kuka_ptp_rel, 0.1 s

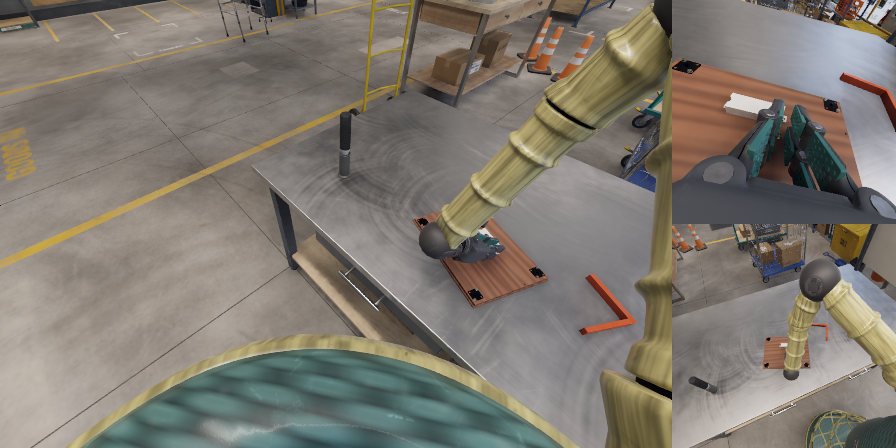R joints 123 9 15 127 66 77 -6, 627 -324 43, 40 -77 -50, -89 -46 0, 12. Torso joints 579. Camera 126 14 663, 63 12 -77, 19 -98 0

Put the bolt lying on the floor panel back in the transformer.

PTP_REL {A1 -0.05, A2 0.34, A3 0.20, A4 0.03, A5 -0.13, A6 0.31, A7 -0.16}
